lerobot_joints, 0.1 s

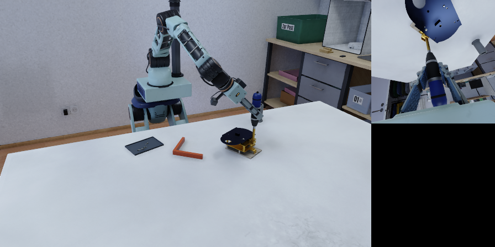R joints 7 48 16 71 39 61 -101, 656 218 188, 5 71 -70, -100 8 1, 34. Torso joints 286. Base. Camera 1581 -430 663, -85 32 -43, 35 93 -1
{"j1.pos": 7.1, "j2.pos": 48.1, "j3.pos": 15.6, "j4.pos": 71.3, "j5.pos": 38.9, "j6.pos": 61.5, "j7.pos": -101.5, "grip.pos": 25, "t1.pos": 286.1, "forward.pos": 0.0, "left.pos": 0.0, "turn_left.pos": 0.0}

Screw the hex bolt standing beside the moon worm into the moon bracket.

{"j1.pos": 7.1, "j2.pos": 47.7, "j3.pos": 15.6, "j4.pos": 71.4, "j5.pos": 38.8, "j6.pos": 61.7, "j7.pos": -101.1, "grip.pos": 15, "t1.pos": 286.0, "forward.pos": 0.0, "left.pos": 0.1, "turn_left.pos": 0.0}
